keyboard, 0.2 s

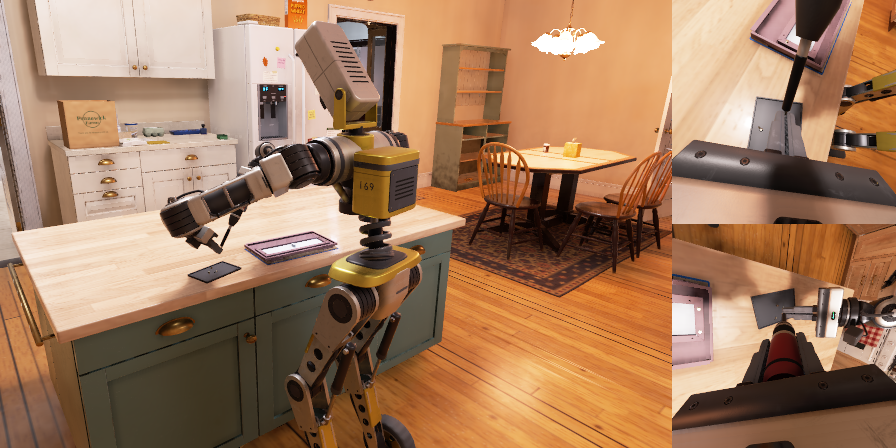R -316 412 1506, -37 82 -44, -37 -57 -74, 35. L -380 541 1426, 43 74 52, 77 0 -64, 2. Base. Camera 620, 1 30 95, 100 -2 0

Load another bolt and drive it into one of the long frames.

R> a1 f1 k4 e11 l6 x35 L> a1 r2 x1
